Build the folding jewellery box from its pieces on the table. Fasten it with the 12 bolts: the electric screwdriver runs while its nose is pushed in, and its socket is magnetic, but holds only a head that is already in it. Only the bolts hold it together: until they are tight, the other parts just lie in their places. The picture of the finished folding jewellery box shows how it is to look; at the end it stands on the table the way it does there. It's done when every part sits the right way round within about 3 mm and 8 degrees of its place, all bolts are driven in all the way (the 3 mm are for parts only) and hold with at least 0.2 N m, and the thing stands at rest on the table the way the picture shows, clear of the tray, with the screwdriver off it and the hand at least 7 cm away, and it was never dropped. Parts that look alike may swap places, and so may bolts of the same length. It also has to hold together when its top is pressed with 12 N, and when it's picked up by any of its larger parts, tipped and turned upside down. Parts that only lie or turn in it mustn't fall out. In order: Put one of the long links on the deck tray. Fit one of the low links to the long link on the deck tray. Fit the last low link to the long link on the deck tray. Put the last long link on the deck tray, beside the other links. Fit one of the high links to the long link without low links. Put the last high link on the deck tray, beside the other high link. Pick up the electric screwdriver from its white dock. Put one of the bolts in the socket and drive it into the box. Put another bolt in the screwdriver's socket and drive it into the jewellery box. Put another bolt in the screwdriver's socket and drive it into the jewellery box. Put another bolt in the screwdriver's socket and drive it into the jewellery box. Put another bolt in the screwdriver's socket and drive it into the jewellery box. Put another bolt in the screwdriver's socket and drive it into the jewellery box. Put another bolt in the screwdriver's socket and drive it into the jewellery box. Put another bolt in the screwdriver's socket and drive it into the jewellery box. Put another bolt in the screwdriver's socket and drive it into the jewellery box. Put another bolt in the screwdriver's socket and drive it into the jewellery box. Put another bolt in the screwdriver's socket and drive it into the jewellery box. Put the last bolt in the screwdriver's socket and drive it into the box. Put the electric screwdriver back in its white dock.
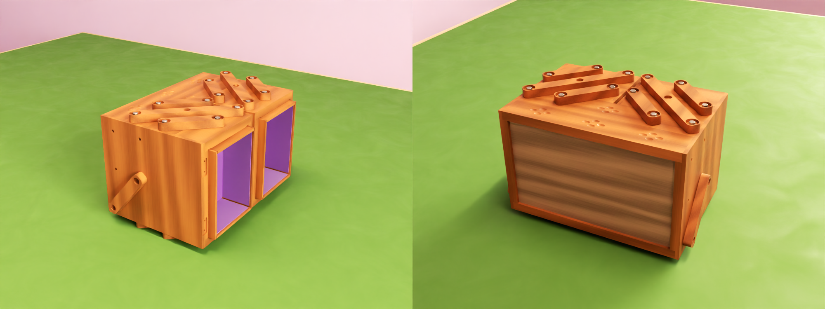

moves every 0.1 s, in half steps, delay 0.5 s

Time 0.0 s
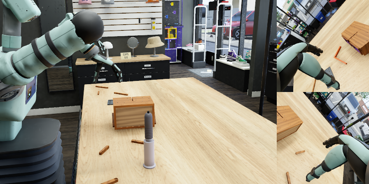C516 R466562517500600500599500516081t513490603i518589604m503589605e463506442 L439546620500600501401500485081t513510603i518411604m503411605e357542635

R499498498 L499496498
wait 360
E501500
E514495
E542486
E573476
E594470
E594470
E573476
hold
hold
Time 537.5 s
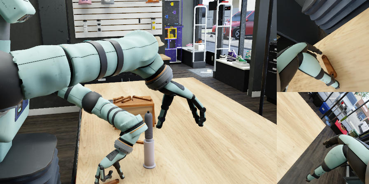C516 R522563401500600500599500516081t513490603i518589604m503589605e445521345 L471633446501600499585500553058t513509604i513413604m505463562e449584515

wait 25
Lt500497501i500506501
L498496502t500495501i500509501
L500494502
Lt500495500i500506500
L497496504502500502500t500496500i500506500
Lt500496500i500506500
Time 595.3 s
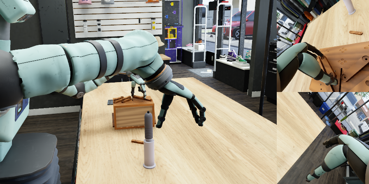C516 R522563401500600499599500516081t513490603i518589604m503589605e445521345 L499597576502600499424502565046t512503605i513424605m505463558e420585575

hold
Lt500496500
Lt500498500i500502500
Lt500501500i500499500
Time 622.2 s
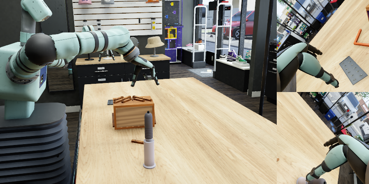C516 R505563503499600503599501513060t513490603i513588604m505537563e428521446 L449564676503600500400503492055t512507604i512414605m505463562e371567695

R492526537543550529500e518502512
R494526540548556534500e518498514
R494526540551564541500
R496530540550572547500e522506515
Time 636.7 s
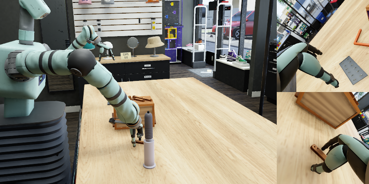C516 R494634522501600500542500591031t513509604i513570605m506537562e452534467 L449564676503600500400503492055t512507604i512414605m505463562e371567695

hold
hold
Rt500500501
hold
hold
hold
hold
Rt499500500
hold
Rt499500499
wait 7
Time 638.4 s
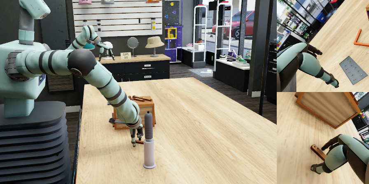C516 R494634522501600500542500591031t512509604i513570605m506537562e452534467 L449564677503600500400503492055t512507604i512414605m505463562e371567695

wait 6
Rt500500501
hold
hold
hold
hold
Rt501500500
hold
Rt501500499
hold
R498498498
R497496493
R496496489
R494494489t500500501
R494492489
R496490489
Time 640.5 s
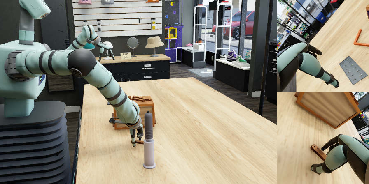C516 R494634522501600500542500591031t513509604i513570605m506537562e452534467 L449564676503600500400503492055t512507604i512414605m505463562e371567695

R496490491
R494490491
R492490488
R492490488
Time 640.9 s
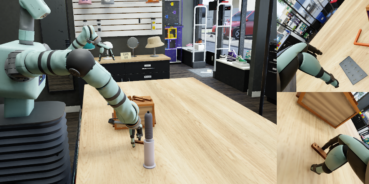C516 R494633520501600500542499591032t513509605i513570605m506537562e450534465 L449564676503600500400503492055t512507604i512414605m505463562e371567695

R494490489
R494490491
R495490495
R501496504
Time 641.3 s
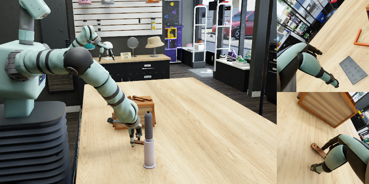C516 R493632518501600500542499591031t513509605i513570605m506537562e449532464 L449564677503600500400503492055t512507604i512414605m505463562e371567695

R504502509500500502500
R501510506
R498514500
R495508493
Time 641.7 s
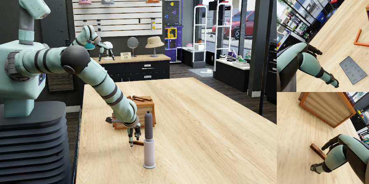C516 R492630516501600500542499591031t513509605i513570605m506537562e448531462 L449564676503600500400503492055t512507604i512414605m505463562e371567695

R494498489
R494494489
R494492491
R494490491
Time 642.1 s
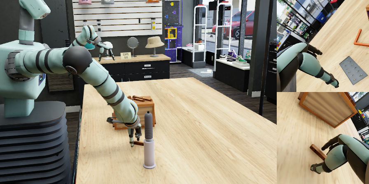C516 R492632517500600500542500591031t513509605i513570605m506537562e449532464 L449564677503600500400503492055t512507604i512414605m505463562e371567695

R494490491
R494490491
R494490491500502500500
R495482493500506500500
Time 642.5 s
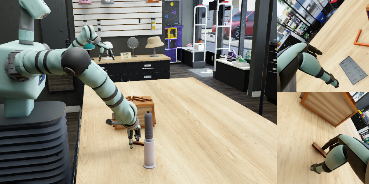C516 R492632515500600500542500591031t513509605i513570605m506537562e448533462 L449564676503600500400503492055t512507604i512414605m505463562e371567694

R497476495500510500500
R498482500500520500500
R500492502500530500500t500496500i500503500
R500498502500534500500
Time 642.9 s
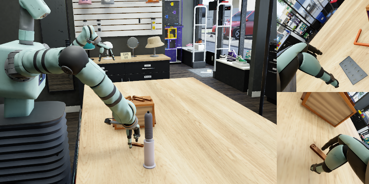C516 R491630513500600500543500590031t513509605i513570605m506537562e446531460 L449564676503600500400503492055t512507604i512414605m505463562e371567695

R499498504500536500500i500503500
R499498504500536500500t500496500i500504500
R498496502500536500500t500496500i500504500
R498496502500536500500t500494500i500506500
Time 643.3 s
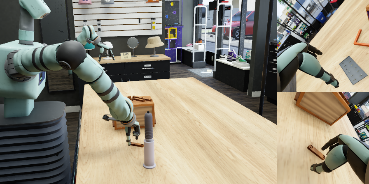C516 R490627513500600500553500585031t513509605i513570605m506537562e446527460 L449564676503600500400503492055t512507604i512414605m505463562e371567695

R499498504500536498500i500504500
R500498502500536498500t500494500i500505500
R498496502500536500500i500504500e504510503
R498496502500536500500t500495500i500505500e501518494
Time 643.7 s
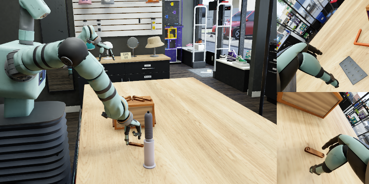C516 R491627514500600500577500564039t513504605i513575605m506537562e447524463 L449564676503600500400503492055t512507604i512414605m505463562e371567695

R500498500500536500500t500496499i500504499e501524494
R500500502498534500500t500496499i500504499e503528495
R500492502498534498500t500497499i500503499
R496502501500536500500t500497499i500503499
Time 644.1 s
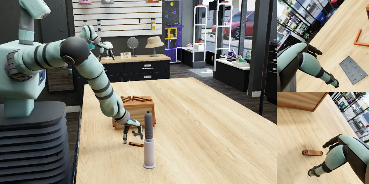C516 R491627515500600501590499543048t513498605i513581606m506537562e448524464 L449564676503600500400503492055t512507604i512414605m505463562e371567695

R502494502500536500500
R500496502500536500500
R498498502500536500500
R498498502500536500500
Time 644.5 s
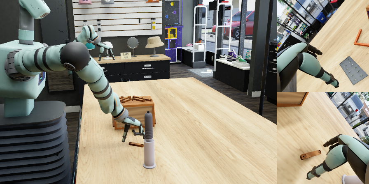C516 R491628515500600500599500514057t513492604i513587605m506537562e448530463 L449564676503600500400503492055t512507604i512414605m505463562e371567695

R500498502498534498500
R500498502498532500500
R499498504500526500500
R499498504500518500500
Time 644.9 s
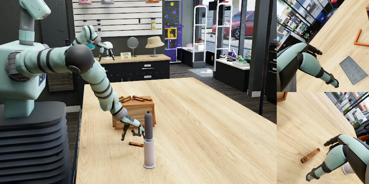C516 R491627516500600501599500486059t513490603i513588604m506537562e451531467 L449564677503600500400503492055t512507604i512414605m505463562e371567695

R498498502500512500500
R498496500500506500500
hold
hold
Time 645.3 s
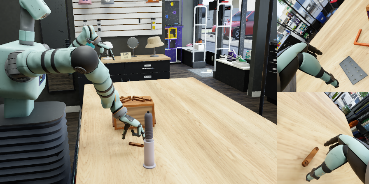C516 R492627517500600500593500464060t513490603i513588604m506537562e453532471 L449564677503600500400503492055t512507604i512414605m505463562e371567695

hold
hold
hold
hold
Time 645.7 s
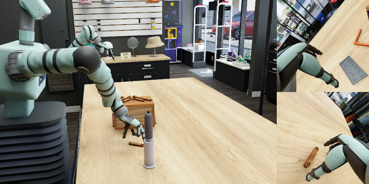C516 R492627517500600500590500457060t513490603i513588604m506537562e455533473 L449564677503600500400503492055t512507604i512414605m505463562e371567695

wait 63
R502500502t500501500i500499500
R509508508500498500500
R511514508
R505516505500498498500
R500516500
R498514498
R498510498
R498506500
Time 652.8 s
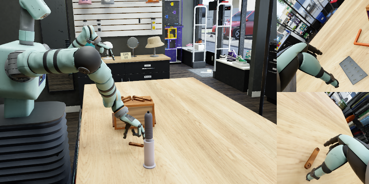C516 R493628518500600500591500458058t513491603i513587604m506537562e455534474 L449564677503600500400503492055t512507604i512414605m505463562e371567695

R498502500
hold
hold
hold
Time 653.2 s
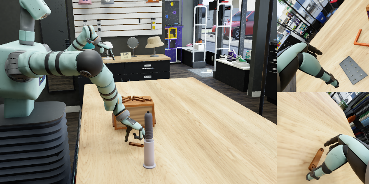C516 R494633519501600500591500459058t513491603i513587604m506537562e456537476 L449564677503600500400503492055t512507604i512414605m505463562e371567695

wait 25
Rt500504501i500496501
Rt500509501i500490501
R498496498500500502500
Rt500507500i500493500
Rt500501500i500498500
Rt500505501i500494501m500500499
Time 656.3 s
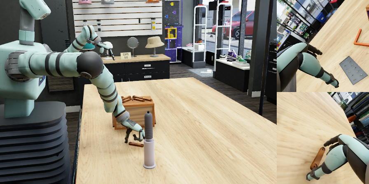C516 R494634519501600500591500459057t513492603i513586604m506537562e456538476 L449564677503600500400503492055t512507604i512414605m505463562e371567695

Rm500500497
Rt500507501i500493501
Rm500500497
Ri500494500m500500498
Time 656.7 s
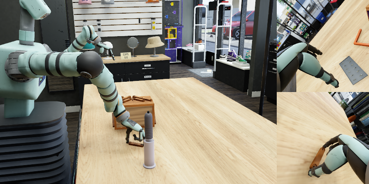C516 R494634519500600500591500459046t513499604i513578605m506537562e456538476 L449564677503600500400503492055t512507604i512414605m505463562e371567695

Rm500500498
hold
hold
hold
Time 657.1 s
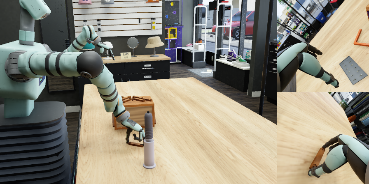C516 R494634519500600500591500459045t513499605i512577605m506537559e456538476 L449564677503600500400503492055t512507604i512414605m505463562e371567695

hold
hold
hold
hold
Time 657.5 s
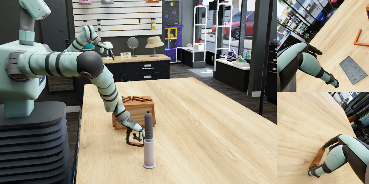C516 R494634519500600500591500459045t513499605i512577605m506537557e456538476 L449564677503600500400503492055t512507604i512414605m505463562e371567695

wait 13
Ri501494501
hold
hold
R498496500
R500484502
R501468506
R502450519500504500500e503466515
R505436534500506500500
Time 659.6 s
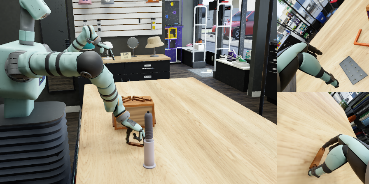C516 R494634519500600500591500459045t513499605i513577605m506537557e456538476 L449564677503600500400503492055t512507604i512414605m505463562e371567695

R505428544500508500500
R507424546500508500500i500494500
R506428548500508500500
R507432555500508500500
